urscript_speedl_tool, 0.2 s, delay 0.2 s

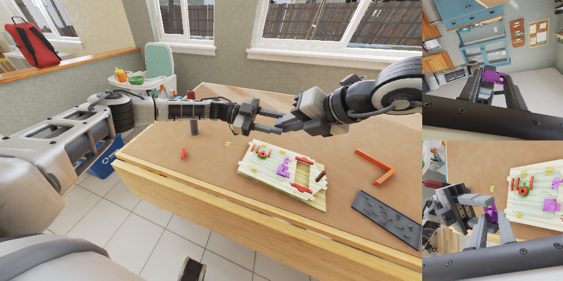R 199 230 317, -35 74 58, 85 51 -15, 19. L 195 231 329, 87 -6 -48, 41 -45 80, 40. Base. Head 20 42. Camera 469, 0 67 74, 100 0 0

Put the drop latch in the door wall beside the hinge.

speedl(in_tool([0.000, 0.000, 0.000, 0.00, 0.00, 0.00]), a=5) # right
rq_move(255) # right
speedl(in_tool([0.000, 0.000, 0.000, 0.00, 0.00, 0.00]), a=5) # left
rq_move(127) # left
set_base([0.000, 0.000, 0.00])
set_head([0.00, 0.00])
